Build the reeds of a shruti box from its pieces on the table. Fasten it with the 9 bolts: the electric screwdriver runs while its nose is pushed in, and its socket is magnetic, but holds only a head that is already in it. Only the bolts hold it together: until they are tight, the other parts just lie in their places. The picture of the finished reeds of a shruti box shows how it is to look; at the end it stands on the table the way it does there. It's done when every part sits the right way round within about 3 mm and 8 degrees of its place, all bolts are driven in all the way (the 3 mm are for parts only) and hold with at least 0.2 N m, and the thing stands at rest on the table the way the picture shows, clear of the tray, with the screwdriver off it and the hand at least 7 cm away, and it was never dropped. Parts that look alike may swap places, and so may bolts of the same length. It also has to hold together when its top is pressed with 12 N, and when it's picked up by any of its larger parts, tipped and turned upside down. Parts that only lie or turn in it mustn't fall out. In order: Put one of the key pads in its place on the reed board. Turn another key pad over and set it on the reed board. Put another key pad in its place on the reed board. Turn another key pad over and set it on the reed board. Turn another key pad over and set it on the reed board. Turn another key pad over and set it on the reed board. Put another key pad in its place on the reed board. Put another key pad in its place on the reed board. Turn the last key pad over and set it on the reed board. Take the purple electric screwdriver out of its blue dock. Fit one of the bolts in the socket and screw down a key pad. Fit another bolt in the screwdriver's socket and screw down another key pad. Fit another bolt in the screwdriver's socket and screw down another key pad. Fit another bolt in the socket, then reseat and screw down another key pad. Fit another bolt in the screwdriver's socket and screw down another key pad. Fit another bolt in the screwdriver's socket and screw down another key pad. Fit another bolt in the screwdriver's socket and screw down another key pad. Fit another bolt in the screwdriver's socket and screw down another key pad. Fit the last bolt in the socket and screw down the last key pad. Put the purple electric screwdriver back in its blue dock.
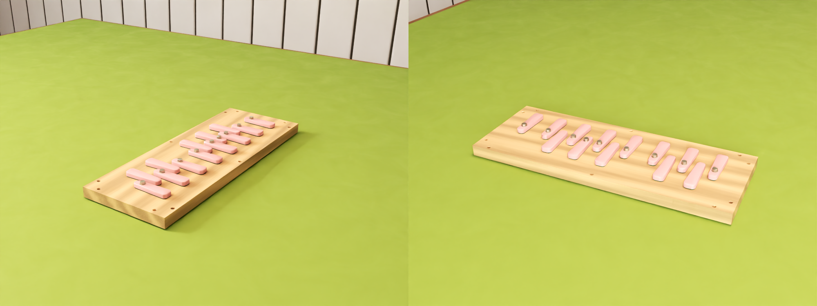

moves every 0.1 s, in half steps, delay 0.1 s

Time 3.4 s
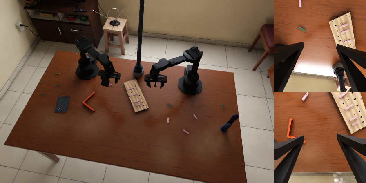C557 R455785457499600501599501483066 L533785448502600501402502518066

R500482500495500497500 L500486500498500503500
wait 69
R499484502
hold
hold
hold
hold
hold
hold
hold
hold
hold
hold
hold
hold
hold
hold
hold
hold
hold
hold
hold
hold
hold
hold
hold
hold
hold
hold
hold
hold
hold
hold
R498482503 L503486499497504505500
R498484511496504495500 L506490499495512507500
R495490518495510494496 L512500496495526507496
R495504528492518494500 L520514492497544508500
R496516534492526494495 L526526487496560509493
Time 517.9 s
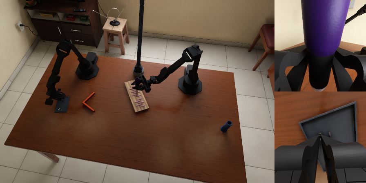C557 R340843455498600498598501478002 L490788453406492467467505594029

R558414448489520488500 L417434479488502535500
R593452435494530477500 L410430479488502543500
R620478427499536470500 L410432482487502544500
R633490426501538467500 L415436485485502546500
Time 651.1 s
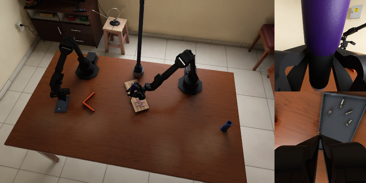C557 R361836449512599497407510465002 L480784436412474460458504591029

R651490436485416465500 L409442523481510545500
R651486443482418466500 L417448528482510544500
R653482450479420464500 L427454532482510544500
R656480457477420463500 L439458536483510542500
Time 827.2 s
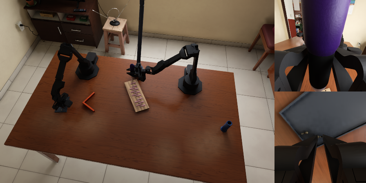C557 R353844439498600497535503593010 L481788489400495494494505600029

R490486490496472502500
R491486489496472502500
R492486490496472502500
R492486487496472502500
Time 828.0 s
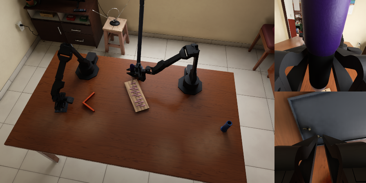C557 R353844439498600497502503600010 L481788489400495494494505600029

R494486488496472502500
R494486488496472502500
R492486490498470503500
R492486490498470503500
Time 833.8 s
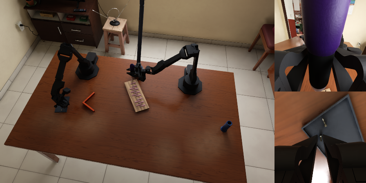C557 R353844439498600497411500545010 L481788489400495494494505600029

R503496495
R503498495
R503498495
R503500495
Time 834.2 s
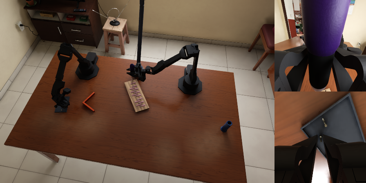C557 R353845439498600495411500545010 L481788489400495494494505600029

R503502495
R505502496
hold
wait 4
R505500496500498500497
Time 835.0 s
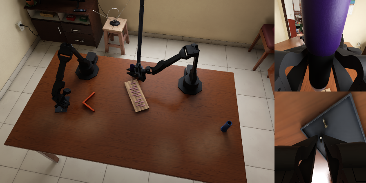C557 R353846439498600495411500545010 L481788489400495494494505600029

hold
R508500496498500499497
hold
hold
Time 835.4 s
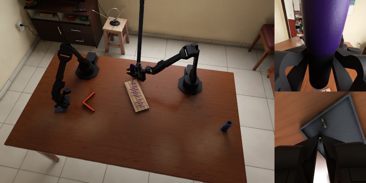C557 R353846439497600495411500545006 L481788489400495494494505600029

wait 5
R507498497
R498488499497500501500
R492478502494500501500
R488484504496500502500
R487494505497500501500
R488496504
hold
hold
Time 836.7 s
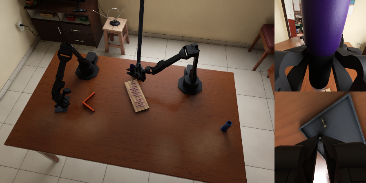C557 R352846439498600494410500544006 L481788489400495494494505600029

hold
hold
R489496502499502502505
hold
hold
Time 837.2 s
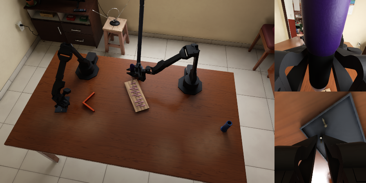C557 R353846439498600494410501544010 L481788489400495494494505600029

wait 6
R487490501499502502500
R488470492495502504500
R492460487493502503500
R496464488498502503500
R499470484499502502500
R500474486499502502500
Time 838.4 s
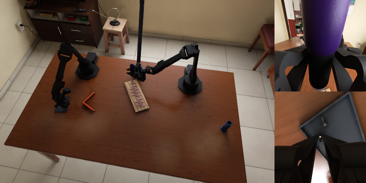C557 R353845440498600496411500545011 L481788489400495494494505600029

hold
R502482487497500501500
R500484486
hold
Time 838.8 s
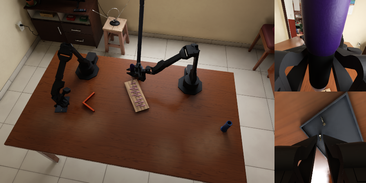C557 R353844440498600497411499545011 L481788489400495494494505600029

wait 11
R500490490
R498494492
R499500494
R498506499
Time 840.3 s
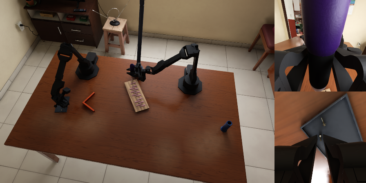C557 R352844439498600497411499545011 L481788488400495494494505600029

R498506503
R498498506
R498490506
R498482506
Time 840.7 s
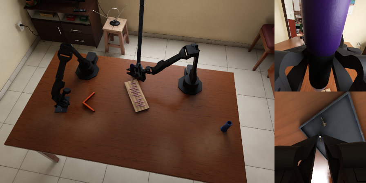C557 R353846440498600497411499545011 L481788488400495494494505600029

R498478503
hold
hold
R495476497
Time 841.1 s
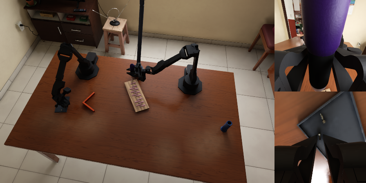C557 R353846441498600498411499545011 L481788488400495494494505600029

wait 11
R494476498
hold
R493476500
R493478500
R493482500
R494486498
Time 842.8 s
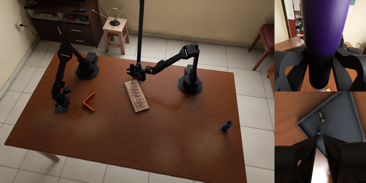C557 R353846442498600498411499545011 L481788488400495494494505600029

R495490497
R493490495
hold
hold
hold
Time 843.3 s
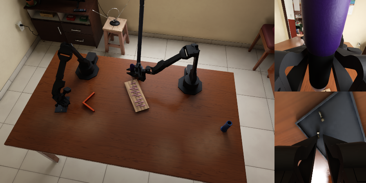C557 R353846442498600498411499545011 L481788488400495494494505600029

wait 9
R493490495496502502496
hold
R492490497496502502497
hold
R488490499496502502497
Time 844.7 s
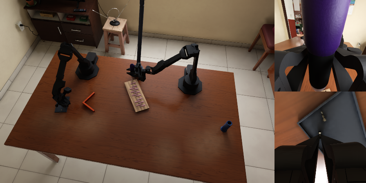C557 R354846441498600497411500545002 L481788488400495494494505600029

hold
hold
R488490499496502502504
hold
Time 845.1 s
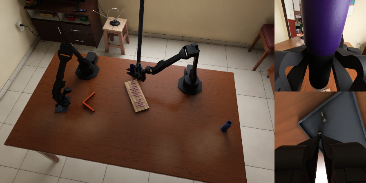C557 R354846441498600497411500545001 L481788488400495494494505600029

hold
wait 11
R490472493495502504500 L493458493499498512500
R489446485492500504500 L481460482500496514500
R499418480492508502500 L463454465499494523500
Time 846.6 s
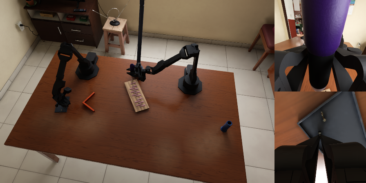C557 R354846442498600497411499545002 L481788488400494494494505600029

R514392473488518499500 L444448444497490529500
R534406472491540492500 L433438425497486537500
R553444473495560487500 L430432411496484541500
R564472474498574482500 L433432403495482545500
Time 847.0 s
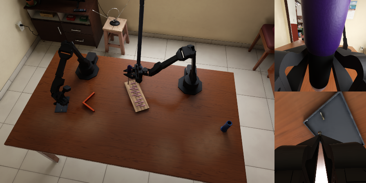C557 R356836440500600497418502557002 L473785481402484490489505599029

R568484472501580481500 L439436398494482547500
R570488473504582481500 L448442396493482549500
R570492473506582480500 L456446395492482548500
R570492475509582480500 L465452396490482546500
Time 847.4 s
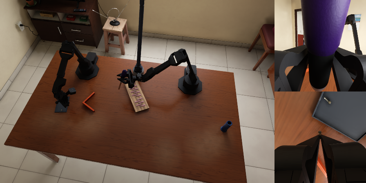C557 R366836438509600498453506588002 L463782466408465482479504598029

R571490474509582480500 L474458400488484545500
R572488477514582480500 L486462410489486541500
R571486478515582481500 L496464424489488536500
R574486481518580481500 L502462443491490530500
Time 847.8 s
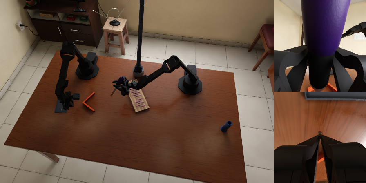C557 R377837436520598500500500600002 L458782451418448476470503595029

R576486482520580482500 L506460460492492526500
R576484482522580481500 L505460475494496523500
R577484483524580483500 L504458483
R576484484527578482500 L505458489495498514500
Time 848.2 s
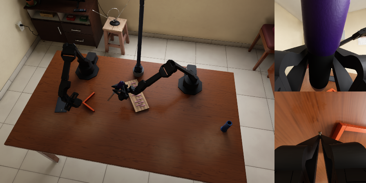C557 R388837435529596502545484588002 L458782445424441475466503594029

R576482484529576483500
R576482484531576483500
R576480484535576485500
R577480487536574486500
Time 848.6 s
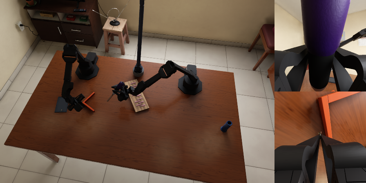C557 R399836435539592505576465554002 L458783444424440475466503594029

R576478489538572487500
R574478491539572486500
R575476493541572487500
R574476495544570489500
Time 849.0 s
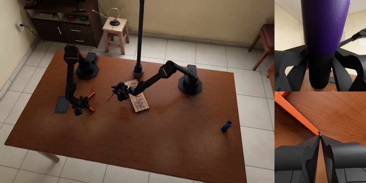C557 R410835434548588508587452508002 L458783444424440475466503594029

R574474498547568488500
R576474496548566490500
R574474498550566491500
R574472498552566492500
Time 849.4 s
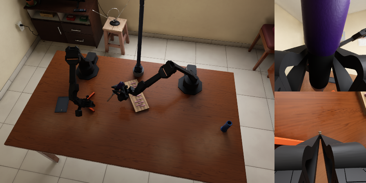C557 R420834435555582512578453459002 L458783444424440475466503594029

R573472499553564493500
R572470501553560493500
R571470503553558493500
R565470504549552495500
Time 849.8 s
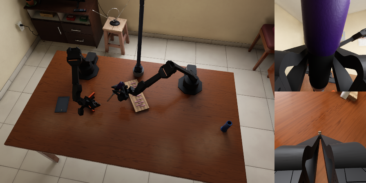C557 R430832437563576516554472421002 L458783444424440475466503594029

R559470502544542496500
R550460501528530495500
R542446499
R531444497
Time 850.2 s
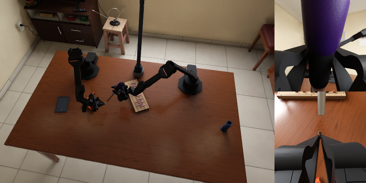C557 R438830438567571519533494406002 L458783444424440475466503594029

R523442494493502495500
R517446492
hold
hold
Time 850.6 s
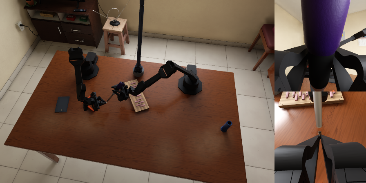C557 R441827439568571520531496405002 L458783444424440475466503594029

hold
hold
hold
L507456497
L510452500
L509448501
hold
hold
hold
hold
hold
R510464492
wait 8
R510464492
R510462492
hold
R512458494
R515454493
R515454493
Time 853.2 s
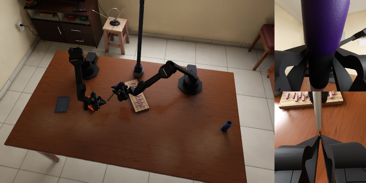C557 R441826439568570520531496405002 L458783444424440474466503594029

R515454493
hold
R512458494
R512458494
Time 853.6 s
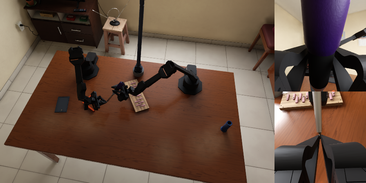C557 R442825439568570520531497405002 L458782444424440474466503594029

R512456494
R513456495
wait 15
R516458499
R518462502
R519464504
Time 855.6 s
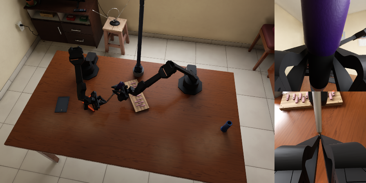C557 R442825439568571519531496405002 L458782444424440474466503594029

R520466506
hold
hold
hold
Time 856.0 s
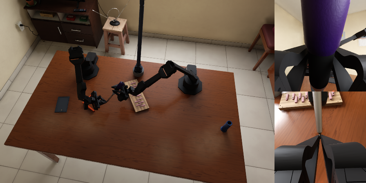C557 R442825439568571518530496405002 L458782444424440474466503594029

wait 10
R519464504 L509452501
R524460504 L506458502
R530452506491496492500 L504464501497500508500
R539444507 L503474502499500504500
R546438507491496489500 L502482501499500502500
R552434509 L500488500
R554434510490494486500 L499490502500500500500
R554434510
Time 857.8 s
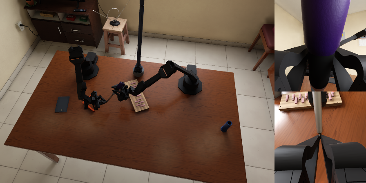C557 R442824439568571518529496404002 L458782444425440474466503594029

L499490502
hold
hold
hold
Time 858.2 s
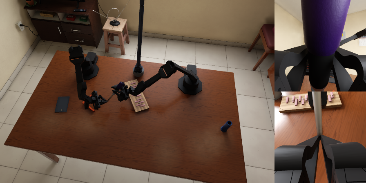C557 R443824439569570518529496404002 L458782444424440474466503594029

hold
hold
hold
hold
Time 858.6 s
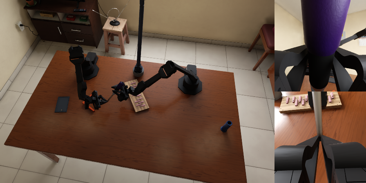C557 R444824440569570518529496404001 L458783444424440474466503594029

R543440508
hold
R540442506 L501484503
R532448503488494492500 L503476502498500503500
